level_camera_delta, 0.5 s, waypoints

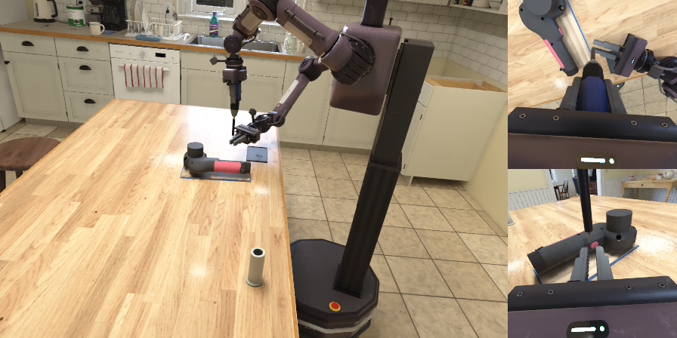R -29 632 1368, -59 13 -80, -81 0 59, 10. L -32 438 1358, 11 99 -5, 44 0 90, 32. Base. Camera 725, 4 48 87, 100 -9 0

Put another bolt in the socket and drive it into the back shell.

R508498509501500500500 L503500488500500500468 B500500500
